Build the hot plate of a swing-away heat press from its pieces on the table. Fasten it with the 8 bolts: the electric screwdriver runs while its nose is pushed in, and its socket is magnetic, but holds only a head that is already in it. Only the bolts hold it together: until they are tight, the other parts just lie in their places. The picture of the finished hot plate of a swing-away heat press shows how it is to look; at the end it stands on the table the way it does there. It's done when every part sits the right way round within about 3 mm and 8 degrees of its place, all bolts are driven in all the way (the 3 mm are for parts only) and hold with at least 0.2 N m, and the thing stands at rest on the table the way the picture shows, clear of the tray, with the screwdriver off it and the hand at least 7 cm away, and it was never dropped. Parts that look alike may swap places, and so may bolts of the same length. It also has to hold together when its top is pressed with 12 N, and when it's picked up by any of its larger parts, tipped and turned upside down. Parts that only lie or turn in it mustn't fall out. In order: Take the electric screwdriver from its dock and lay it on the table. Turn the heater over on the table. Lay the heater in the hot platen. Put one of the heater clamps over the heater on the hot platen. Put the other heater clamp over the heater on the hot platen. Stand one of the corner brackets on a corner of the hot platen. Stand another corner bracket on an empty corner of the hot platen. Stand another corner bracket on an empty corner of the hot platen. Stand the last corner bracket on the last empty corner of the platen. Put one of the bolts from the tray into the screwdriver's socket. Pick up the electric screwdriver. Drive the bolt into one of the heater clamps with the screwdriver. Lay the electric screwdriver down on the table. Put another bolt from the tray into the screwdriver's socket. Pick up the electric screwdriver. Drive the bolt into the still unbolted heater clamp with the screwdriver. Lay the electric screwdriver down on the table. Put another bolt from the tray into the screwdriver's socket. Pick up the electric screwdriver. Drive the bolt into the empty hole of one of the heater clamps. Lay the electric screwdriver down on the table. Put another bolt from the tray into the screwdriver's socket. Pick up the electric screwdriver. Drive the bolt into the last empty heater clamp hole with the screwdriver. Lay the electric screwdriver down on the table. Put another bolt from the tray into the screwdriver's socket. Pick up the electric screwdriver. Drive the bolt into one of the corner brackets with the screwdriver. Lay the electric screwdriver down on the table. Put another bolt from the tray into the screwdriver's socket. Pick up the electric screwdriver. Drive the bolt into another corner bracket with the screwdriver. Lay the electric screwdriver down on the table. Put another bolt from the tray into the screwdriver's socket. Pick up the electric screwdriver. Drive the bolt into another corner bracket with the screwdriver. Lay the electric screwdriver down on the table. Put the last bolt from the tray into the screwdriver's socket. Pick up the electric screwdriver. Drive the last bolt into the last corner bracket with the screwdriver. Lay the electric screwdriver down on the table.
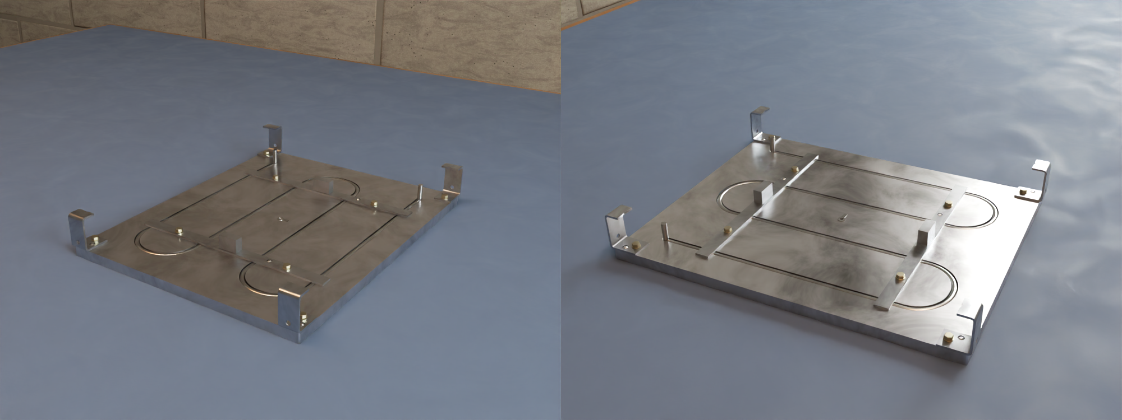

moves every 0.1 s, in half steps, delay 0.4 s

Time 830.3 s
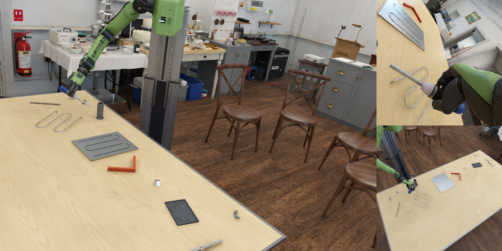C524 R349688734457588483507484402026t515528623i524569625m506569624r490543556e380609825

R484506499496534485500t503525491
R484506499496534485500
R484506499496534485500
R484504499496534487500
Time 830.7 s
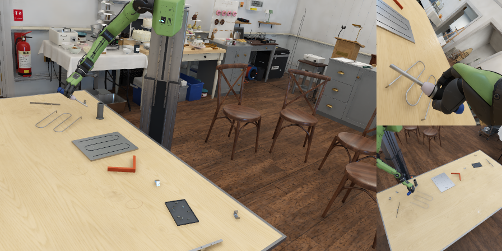C524 R346691734465593492481485403026t515528623i524569625m506569624r490543556e381611822

R486502500496534487500t502525491
R488502500496528489500
R492500501497520493500
R494500501497518493500
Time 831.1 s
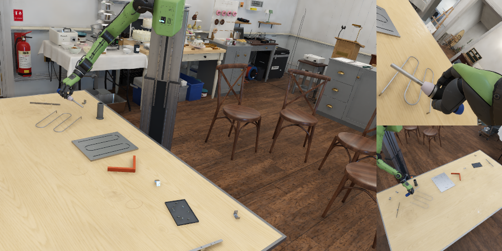C524 R343693734475597497456486411026t516528623i524569625m506569624r490543556e382613819

R494498501497518493500
R492500501497518495500
R492500501497518495500
R494500501497518495500
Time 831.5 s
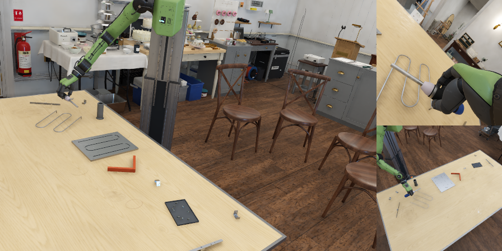C524 R341694735482598499438488422026t516528623i524569625m506569624r490543556e382614816

R494500501497518495500
R494500501497518495500
R493500503497518495500
R493500503497518495500
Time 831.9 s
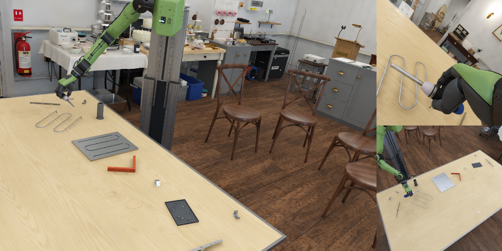C524 R339694735486599499428489431026t516528623i524569625m506569624r490543556e383615814

R494500501495518495500m500488496
R494500501495518495500i498487496
R493500503497516495500
R495500503497518495500
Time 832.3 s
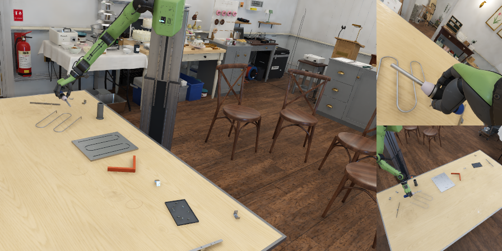C524 R338695735490599498419491442026t516528623i524569625m506569624r490543556e383615813

R496498501497516495500
R498498500498510498500
hold
hold
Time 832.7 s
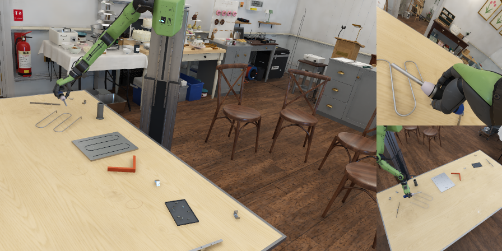C524 R337696735493600496412492452026t516528623i523569625m506569624r490543556e383615811

hold
hold
hold
B500500501
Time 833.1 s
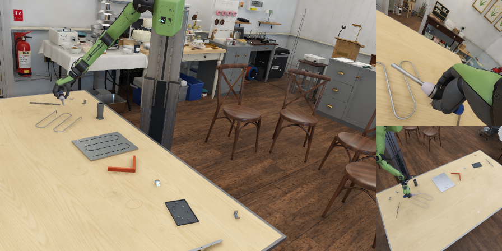C524 R336696735495600495409493460026t516528623i523569625m506569624r490543556e383616810

R503498494 B500500507
R511496482500496500500 B500500519
R523496463500492498500 B500500532
R533496451500490498500 B500500543
R537498450500490498500 B500500553
R538496454500490498500 B500500562
R537496462500490498500 B500500569
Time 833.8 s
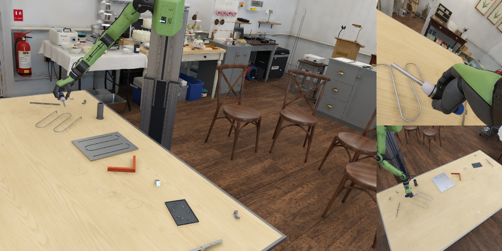C524 R340696728495600495411494455026t516528623i523569625m506569624r490543556e384616807

R534496469500490500500 B501500575
R528498476500492500500t501525491 B501500579
R523498482498494500500 B501500582
R518496487498496500500 B501500582
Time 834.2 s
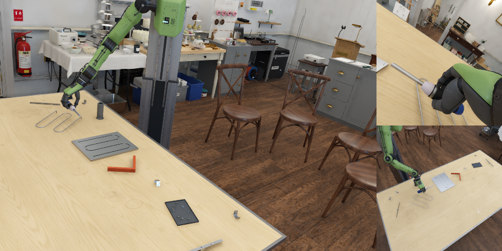C524 R364695698498600494424495436026t516528623i523569625m506569624r490543556e391619788

B501500580
R499496504t502525491 B501500577
R491498507500502500500 B501500571
R480498509500504500500 B502499564
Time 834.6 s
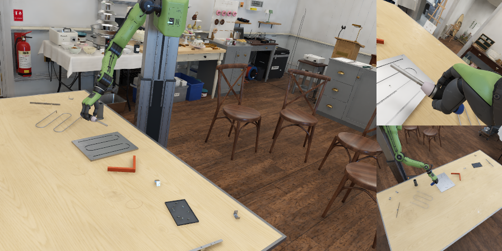C524 R400695671501600494445495417026t516528623i523569625m506569624r490543556e404621766

R472500511500506500500 B502499556
R463500512500508500500 B501499547
R456498511498510500500 B501499536
R447498515498510502500 B501499522
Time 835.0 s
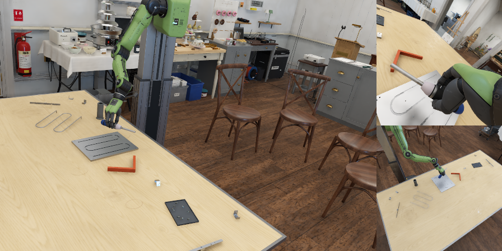C524 R433695658502600494464495407026t515528623i523569625m506569624r490543556e417621750

R440498518498510502500 B501499510
R438500518498512502500 B504499499
R438500518498512500500 B511499488
R442500516500512502500 B521499479
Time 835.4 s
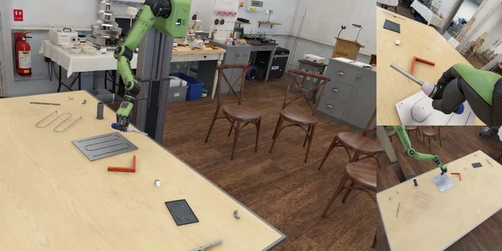C524 R445695655502600494470494405026t515528623i523569625m506569624r490543556e423620743

R451500514500510502500 B531499473
R463502512500508502500t503525491 B540499467
R471502513500506500500 B547498459
R468500519500508500500 B554498450
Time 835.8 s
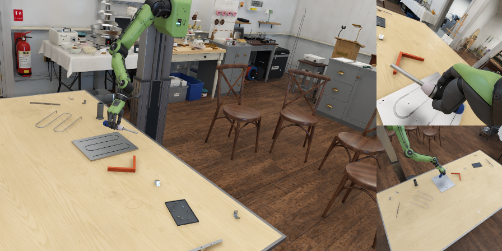C524 R430695658500600492460493409026t515528623i523569625m506569624r490543556e416616744

R464498522500508500500 B560497443
R468500523500508500500 B565497437
R472500522500506500500t502525491 B568497432
R481500517500504500500 B571496429
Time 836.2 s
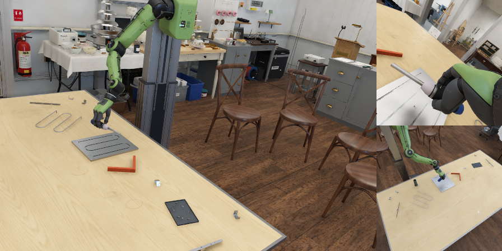C524 R413696655498600492444493418026t516528623i523569625m506569624r490543556e412613742

R483500517502504500500 B572496425
R487498516500504500500 B571496425
B569496427
R498498502 B567496429
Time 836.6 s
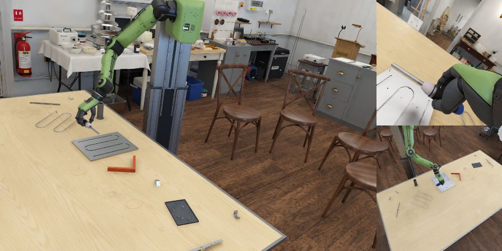C524 R392696654496600492425492434026t516528623i523569625m506569624r490543556e410610737

R503498492 B563497434
R509498485500498500500 B558497439
R512498480500496500500 B551498445
R512498480500494500500 B544498453
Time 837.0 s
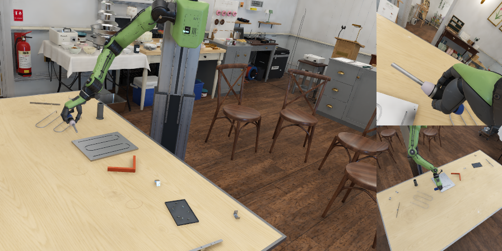C524 R374696655495600494412492454026t516528623i523569625m506569624r490543556e409609732

R513496470500492500500 B535499462
R516496466500492500500 B526499471
R519496459500492500500 B517500482
R522496457500492500500
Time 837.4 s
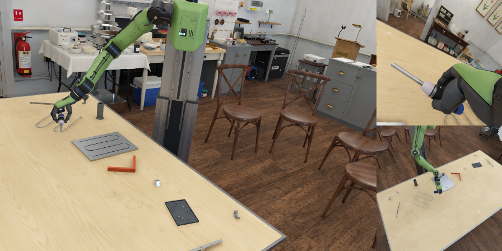C524 R362696653494600495406493468026t516528623i523569625m506569624r490543556e410610724

R522494455500490500500
R518496467500492500500
R509496483
R505498493i500487497
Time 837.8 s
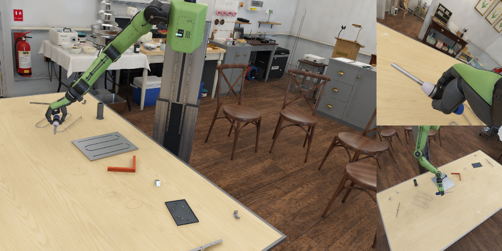C524 R359696645494600495405493469026t516528623i523569625m506569624r490543556e411613716

hold
R503498496
R503498496
R505498497498498500500m499487495
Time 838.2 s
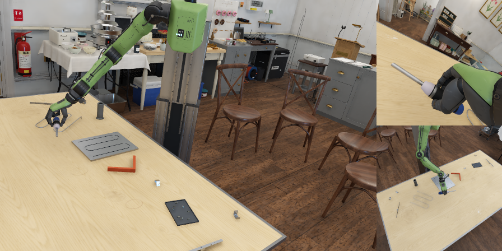C524 R362696640495600495407493465026t516528623i523569625m506569624r490543556e413615711

hold
R502498498500500500500
R500498500
R500502500
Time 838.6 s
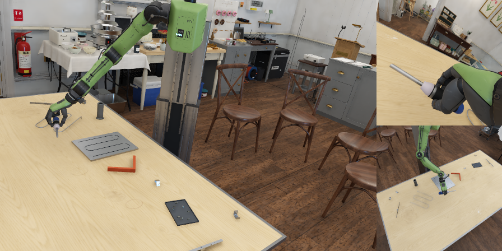C524 R362696639495600495407493465026t516528623i524569625m506569625r490543556e413616711

R500516502e500518502
R502532500e500536502
R502546500i498487496e499550504
R502546498e500550502
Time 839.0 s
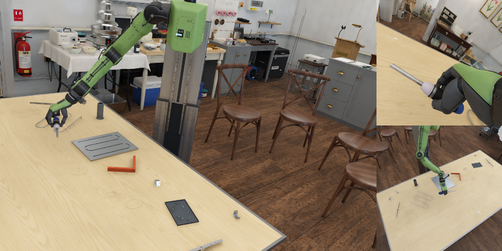C524 R362696639495600495407493465026t516528623i524569625m506569624r490543556e413616711

R502540500e500544502
R502524500
hold
hold
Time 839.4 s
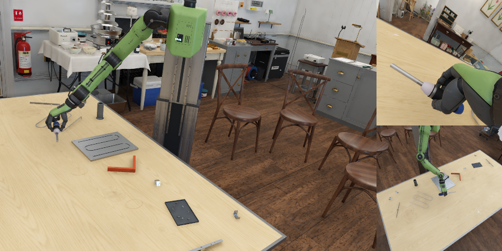C524 R362704639495600495407493465026t516528623i524569625m506569624r490543556e414622711

hold
hold
hold
hold
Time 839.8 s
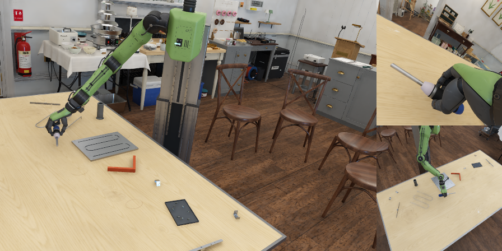C524 R362708639495600495407494465026t516528623i524568625m506568624r490543556e414628711

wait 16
R507502497500500500500
R514508492500498498500
R524518488501498496500
R531528485501498494500
R533534485501498494500
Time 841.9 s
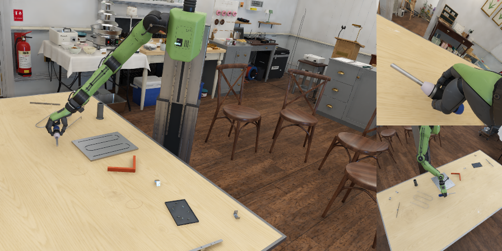C524 R362708639495600495407494465026t516528623i524568625m506568624r490543556e414627711

R531534485501496494500
R524530488501496496500
R516524491501498496500
R507518497
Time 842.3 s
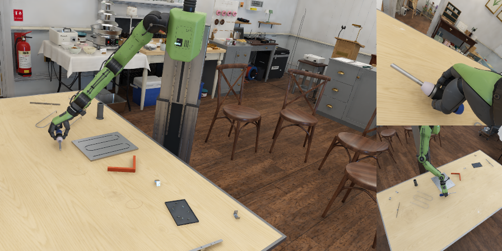C524 R367713637499600495407497463026t516528623i524568625m506568624r490543556e417630708

R502516500e503510492
R499508504
R500502502
Rm500488496
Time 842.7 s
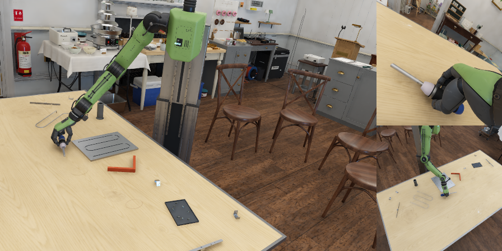C524 R372719634503600496408501461026t516528623i524568625m506568624r490543556e421633703

Rm500489496
hold
hold
R500502500t501513496i499493498m500494498
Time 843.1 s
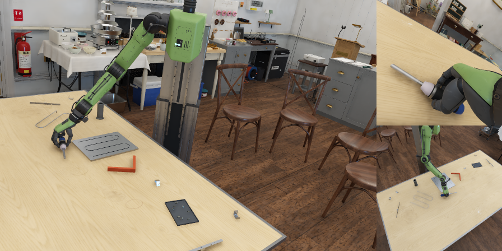C524 R372721635503600496408501461025t516528623i524568625m506568624r490543556e421634703

Rt499500500i500499500m500499500
Rt500499500i500502500m500501500
Rt500498500i500503500m500503500
Rt500497500i500504500m500504500
R500500500t500497500i500503500m500504500
Ri500502500
Rm500501500
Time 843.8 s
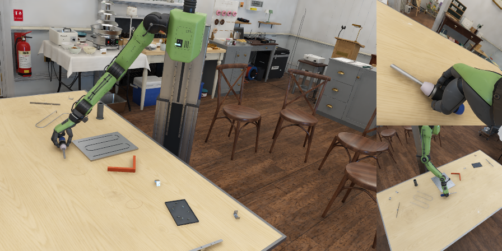C524 R372721635503600496408501461029t516526624i524569625m506569624r490543556e421634702

Rt500490500i500508500m500508500r500498504
Rt499488501i500511501m500509501r500499505
Ri500508501r500499505
Ri500503500r500499506
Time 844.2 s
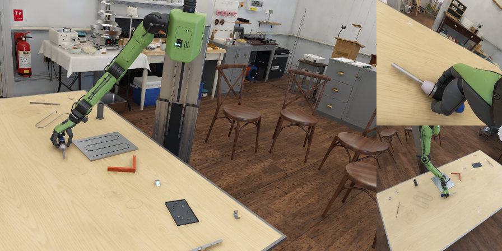C524 R371721635503600496408501461036t516523624i524574625m507574624r490543556e421634702

Rt500498500
Rr500499504
hold
hold
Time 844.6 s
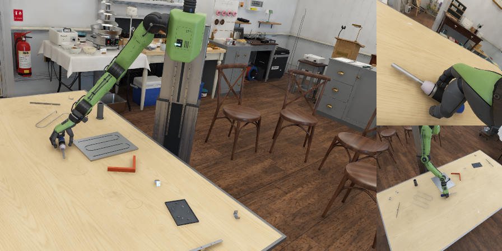C524 R371721635503600496408501461056t515512624i524583626m507582625r490541560e421634702

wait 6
R500492500
R502480500500500502500
R502464502499500504500
R502452502499500504500
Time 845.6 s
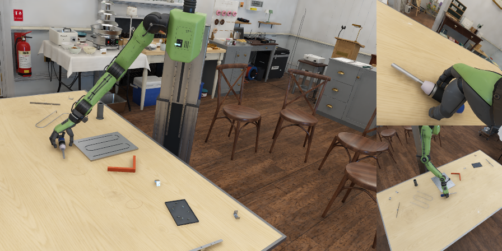C524 R371721635503600496408501461058t515511624i524583625m507583625r490540566e421634702

R500452500499502504500
R502462498499502504500
R502480500
R500492500
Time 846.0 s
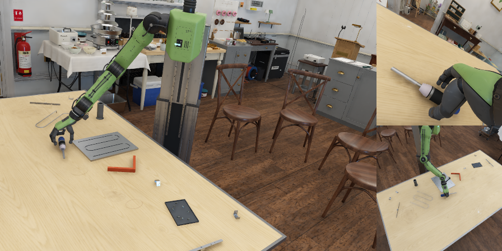C524 R371716635501600496408499461058t515511624i524583625m507583625r490540566e420633706

hold
hold
hold
hold
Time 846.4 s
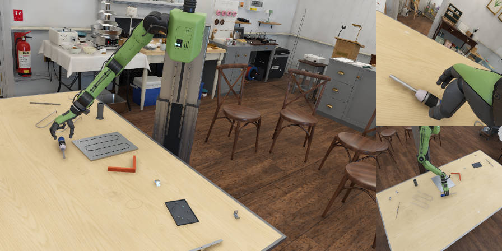C524 R371709635499600495407497462058t515511624i524583625m507583625r490540566e417631710

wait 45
Rt500499500i500501500m500499499
Rt500494501i498507501m499486494
Rt500486500i495515500m498468477
Rt500481499i494519499m499465460
Rt500484498i494514498m502478459
Ri496507498
hold
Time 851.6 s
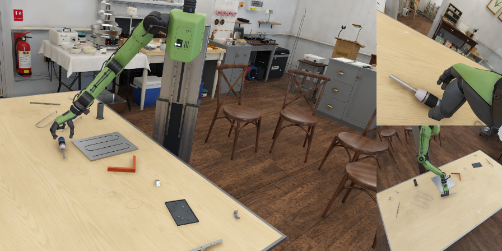C524 R371709635499600496407497462059t515507625i523588626m506573621r490540566e417631710

Rm500500496
Rm500500498
hold
hold
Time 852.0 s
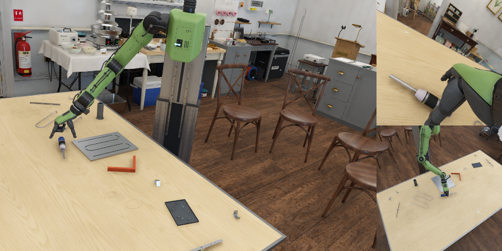C524 R371709635499600496407497462070t515489623i516604624m506544577r490540566e417631710

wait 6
R500496500
R500484500e500484500
R500468500e500466498
R500454498e502452498
R502450500e500450498
R502456500e500454500
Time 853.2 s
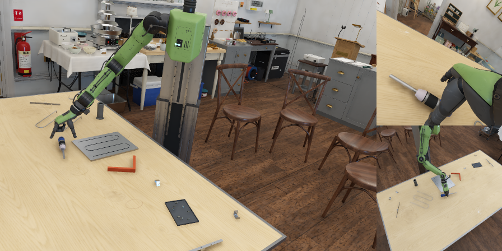C524 R371709635499600496407497462070t515488623i515603625m506544574r490540566e417631710

R500470500
Re500486498
R500498500
hold
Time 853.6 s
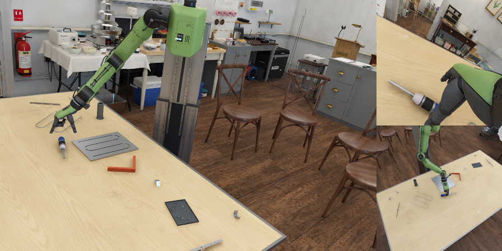C524 R372700635499600495407497462070t515488623i515603625m506544574r490540566e417623710

hold
hold
hold
Rt500502501i500497501
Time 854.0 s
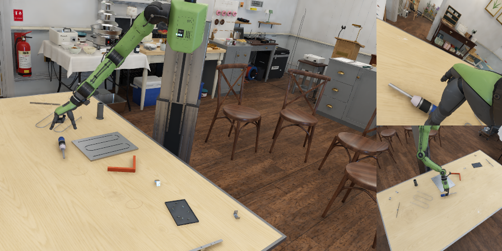C524 R371697635499600495407497462070t515488623i515603625m506544574r490540566e417619710

R500498500t500510501i500489501
R500496502t500512501i500488500
Rt500513501i500491497
Ri500491488
Ri501489483
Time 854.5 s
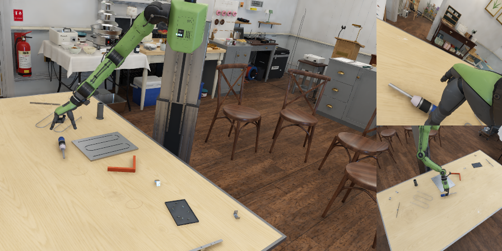C524 R371697635499600496407497462068t515489623i515601625m506544574r490540566e417619710

Rt500500497i501490486
Rt500504493i501491493
Rt500509485i500497498
R500500498t500511484i500497500 B497500504
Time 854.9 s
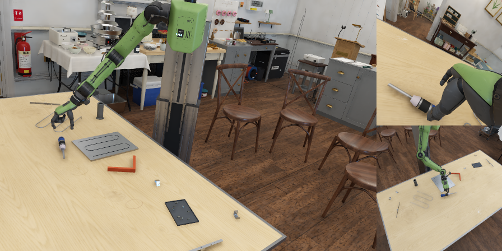C524 R371696635499600496407497462044t515504626i515583618m506544574r490540566e417618711

R506500489500498500500t501510488 B490500513
R517498474500494498500t500500501i501498500 B481500527
R529496460500490498500t500505501i501492497m500500498r500500498 B472499542
R537494448500486498500t500513496i502486494m500500497r500500497 B464498556
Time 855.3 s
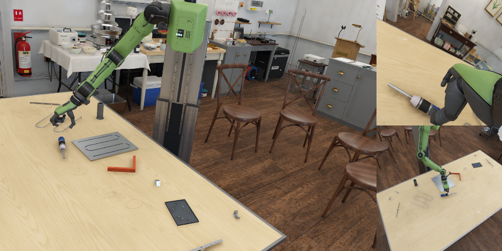C524 R371696635499600496407497462032t516512615i516574608m506544574r490540566e417618711

R544496447500486498500t502523490i503482491m500500497r500500497 B457497566
R540496454500488498500t502517493i502488495m500500497r500500497 B451496573
R534498467498490498500t500492501i497513505m500500502r500500503 B447495578
R526498478498492498500i497517507 B444495581
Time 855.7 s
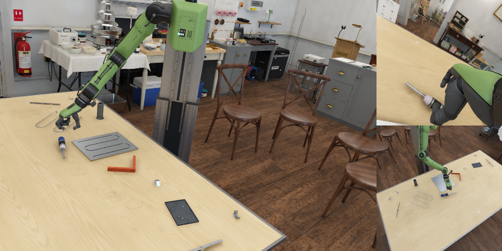C524 R383696627500600496413498451023t516519610i517568606m506544573r490540565e420620709

R520500487500494498500i497515505 B442495583
R514498492m500500502 B442494582
B443495580
R496500501t500499500 B446495573
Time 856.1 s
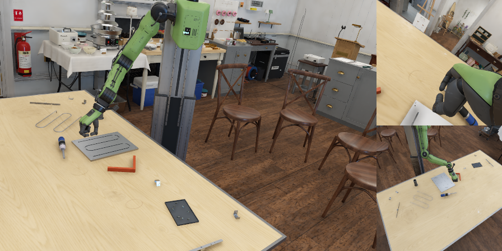C524 R413696616503600496431499428008t517530605i518563605m506544572r490540564e429623705

R479502506500504500500 B451496566
R470502509500506500500 B457496559
R462504510500508502500 B464497548
R458502509498508502500 B472498536
